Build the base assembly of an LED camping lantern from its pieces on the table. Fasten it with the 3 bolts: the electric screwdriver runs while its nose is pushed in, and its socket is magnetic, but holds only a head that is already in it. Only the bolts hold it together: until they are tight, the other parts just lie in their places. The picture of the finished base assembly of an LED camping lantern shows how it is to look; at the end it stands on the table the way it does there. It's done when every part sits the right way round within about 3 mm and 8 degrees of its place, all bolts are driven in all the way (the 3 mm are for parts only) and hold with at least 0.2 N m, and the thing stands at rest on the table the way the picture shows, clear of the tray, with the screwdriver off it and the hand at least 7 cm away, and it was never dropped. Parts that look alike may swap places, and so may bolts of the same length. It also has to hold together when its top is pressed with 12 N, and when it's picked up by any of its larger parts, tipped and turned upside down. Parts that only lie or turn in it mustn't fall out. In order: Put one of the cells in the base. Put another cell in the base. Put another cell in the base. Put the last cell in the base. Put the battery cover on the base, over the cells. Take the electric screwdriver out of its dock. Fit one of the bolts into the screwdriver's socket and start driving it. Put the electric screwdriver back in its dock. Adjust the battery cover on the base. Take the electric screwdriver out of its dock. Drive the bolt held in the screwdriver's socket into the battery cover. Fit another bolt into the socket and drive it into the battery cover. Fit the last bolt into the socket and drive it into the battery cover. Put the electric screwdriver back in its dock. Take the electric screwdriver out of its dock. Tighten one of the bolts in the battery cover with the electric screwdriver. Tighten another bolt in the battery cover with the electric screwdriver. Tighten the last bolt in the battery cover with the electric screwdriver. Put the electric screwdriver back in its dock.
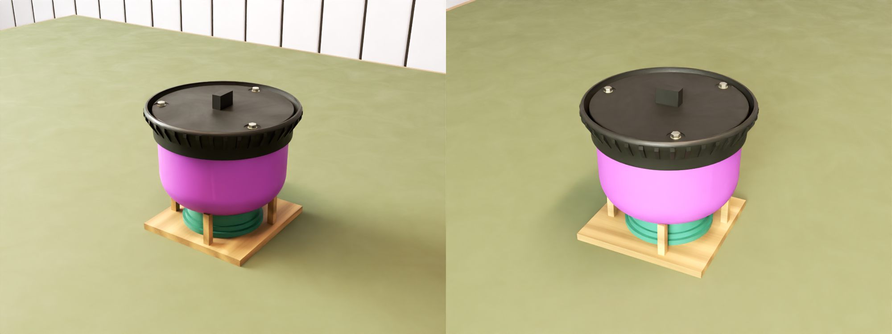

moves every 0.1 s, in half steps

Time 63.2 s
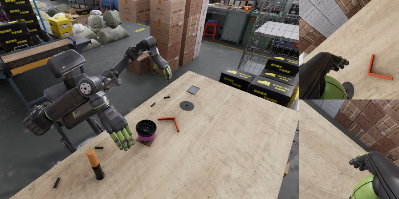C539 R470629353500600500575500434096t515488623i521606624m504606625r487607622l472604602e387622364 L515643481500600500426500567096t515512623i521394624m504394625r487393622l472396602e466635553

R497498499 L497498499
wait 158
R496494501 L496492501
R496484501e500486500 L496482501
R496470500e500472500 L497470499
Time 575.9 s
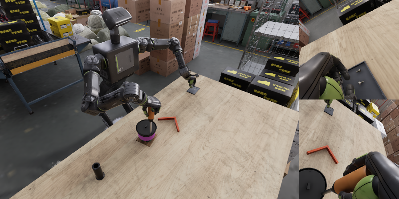C539 R500652407501600501584499554028t515524624i524567625m506567625r490543556l479541551e422642412 L595716554517598487439500421002t518466606i518441608m507456574r490460566l479461559e550635605

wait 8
R496496501
R496498501
R496500501
hold
R498498501
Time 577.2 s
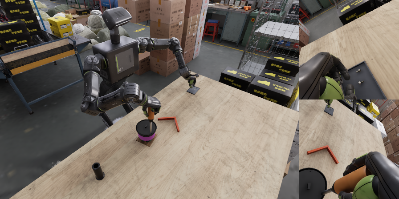C539 R500652407501600501584499554028t515524624i524567625m506567625r490543556l479541551e421643412 L595716554517598487439500421002t518466606i518441608m507456574r490460566l479461559e550635605

R498500501t501521494
hold
R497500503
R496496501
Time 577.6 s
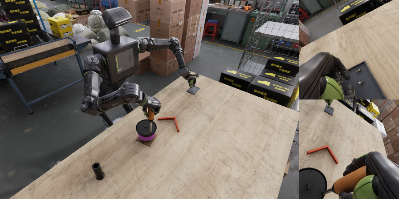C539 R500653407501600501584499554028t514524624i524566625m506567625r490543556l479541551e421643412 L595716554517598487439500421002t518466606i518441608m507456574r490460566l479461559e550635605

hold
hold
R498496501
Rt503521495
hold
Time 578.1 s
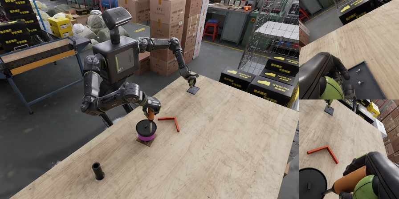C539 R500653407501600501584499554028t514524624i524567625m506567625r490543556l479541551e421643412 L595716554517598487439500421002t518466606i518441608m507456574r490460566l479461559e550635605

Rt503521494
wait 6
R496496501
hold
R496498500
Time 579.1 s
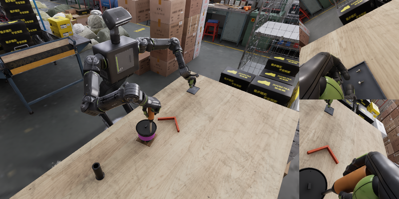C539 R500653407501600501584499554028t515524624i524567625m506567625r490543556l479541551e421643412 L595716554517598487439500421002t518466606i518441608m507456574r490460566l479461559e550635605

hold
R497498499
hold
R499498503
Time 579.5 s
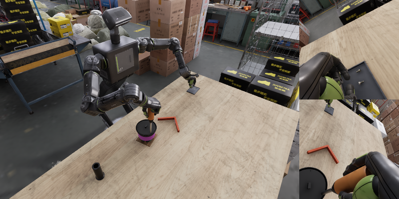C539 R500653407501600501584499554028t515524624i524567625m506567625r490543556l479541551e421643412 L595716554517598487439500421002t518466606i518441608m507456574r490460566l479461559e550635605

hold
R499498503
hold
R497496503
R494496502
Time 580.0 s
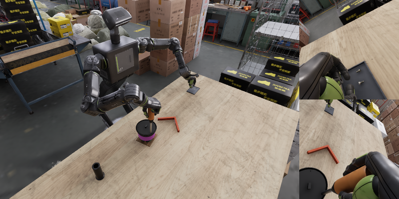C539 R500654407501600501584499554028t515524624i524567625m506567625r490543556l479541551e421644412 L595716554517598487439500421002t518466606i518441608m507456574r490460566l479461559e550635605

R494498500
hold
R495498498
R497498497
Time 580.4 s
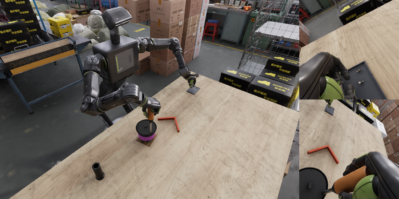C539 R500654407501600501584499554028t515524624i524567625m506567625r490543556l479541551e421644412 L595716554517598487439500421002t518466606i518441608m507456574r490460566l479461559e550635605

R499498498
R502498499
hold
R499496503
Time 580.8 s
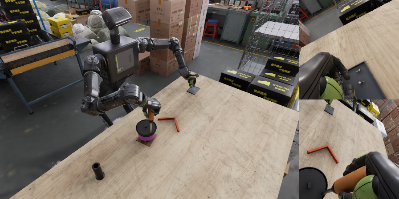C539 R500654407500600501584499554028t515524624i524567625m506567625r490543556l479541551e421644412 L595716554517598487439500421002t518466606i518441608m507456574r490460566l479461559e550635605

R500496504
R498496505
hold
R496496500
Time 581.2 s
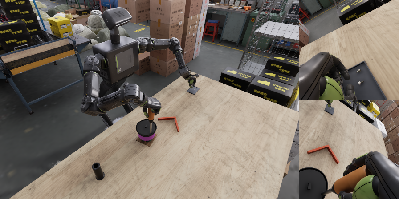C539 R500654407500600501584499554028t515524624i524567625m506567625r490543556l479541551e421644412 L595716554517598487439500421002t518466606i518441608m507456574r490460566l479461559e550635605

R495496498
hold
hold
R496498501t502521494
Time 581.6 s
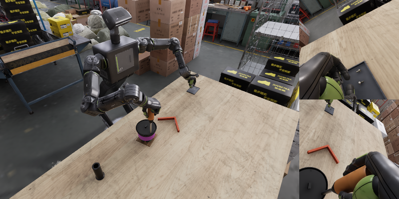C539 R500654407501600501584499554028t515524624i524567625m506567625r490543556l479541551e421644412 L595716554517598487439500421002t518466606i518441608m507456574r490460566l479461559e550635605

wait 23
Ri498489496
hold
Ri498489497
R497500499t501521494
R497504499
R497506499
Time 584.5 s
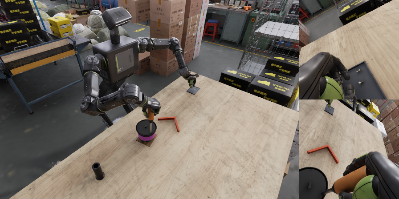C539 R500654407501600501584499554028t515524624i524567625m506567625r490543556l479541551e421644412 L595716554517598487439500421002t518466606i518441608m507456574r490460566l479461559e550635605

R496508500
R496510500
hold
Rt503521495
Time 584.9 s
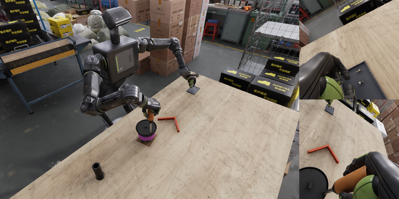C539 R500655407501600501584499554028t514524624i524567625m506567625r490543556l479541551e420644412 L595716554517598487439500421002t518466606i518441608m507456574r490460566l479461559e550635605

R497506499
hold
hold
hold
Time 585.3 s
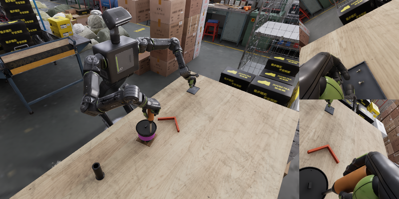C539 R500655407501600501584499554028t515524624i524567625m506567625r490543556l479541551e420644412 L595716554517598487439500421002t518466606i518441608m507456574r490460566l479461559e550635605

R498506501
hold
R497506499t502521494
R497506499
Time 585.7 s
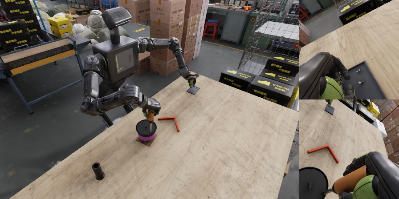C539 R500655407501600501584499554028t515524624i524567625m506567625r490543556l479541551e421644412 L595716554517598487439500421002t518466606i518441608m507456574r490460566l479461559e550635605

hold
R497504499
R497498499
R497496499
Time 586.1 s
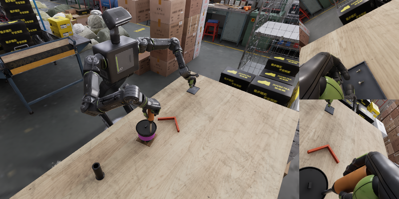C539 R500655407501600501584499554028t515524624i524567625m506567625r490543556l479541551e421644412 L595716554517598487439500421002t518466606i518441608m507456574r490460566l479461559e550635605

R496496501
hold
hold
hold
hold
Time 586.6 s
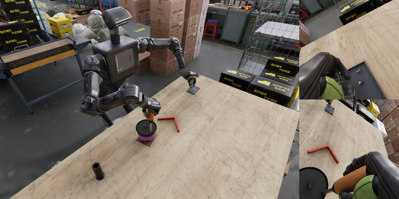C539 R500654407501600501584499554028t515524624i524567625m506567625r490543556l479541551e421644412 L595716554517598487439500421002t518466606i518441608m507456574r490460566l479461559e550635605

hold
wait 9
R494498507495500498500
R491498516488500496500
R488498526481500494500
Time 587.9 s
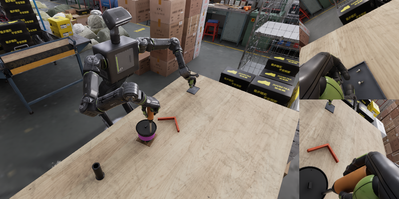C539 R499654409503600495584501554028t515524624i524567625m506567625r490543556l479541551e419645412 L595716554517598487439500421002t518466606i518441608m507456574r490460566l479461559e550635605

R487500535478500491500
R486502537475500490500t503521495
R484504536473500491500
R484508536473500491500
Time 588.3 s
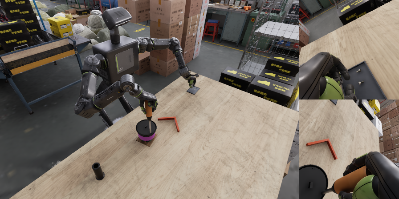C539 R497655415508597478584505554028t515524625i524567625m506567625r490543556l479541551e412647412 L595716554517598487439500421002t518466606i518441608m507456574r490460566l479461559e550635605

R486510537474500493500t502521494
R487512535476500492500
R491512527478498493500
R493506515486500497500
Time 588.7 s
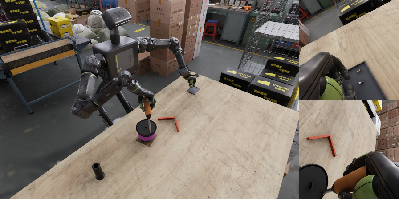C539 R495658422514590459584511553028t515524624i524567625m506567625r490543556l479541551e408649412 L595716554517598487439500421002t518466606i518441608m507456574r490460566l479461559e550635605

R496500506495500498500
R496490501
R496480501
R497470499507500502500
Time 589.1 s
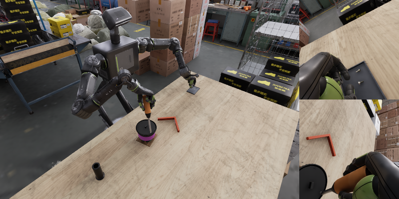C539 R495656423514590459584510553028t516524625i524567625m506567625r490543556l479541551e408649412 L595716554517598487439500421002t518466606i518441608m507456574r490460566l479461559e550636605

R497466493517500504500
R497464486524500508500
R496464484532500511500
R498464484535500513500
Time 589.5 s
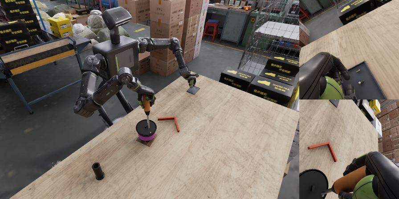C539 R494649420508597478584506554028t516524625i524567625m506567625r490543556l479541551e412645411 L595716554517598487439500421002t518466606i518441608m507456574r490460566l479461559e550635605

R498464484534500511500t501521494
R499468485531500510500
R497476486527500509500
R496486491517500504500
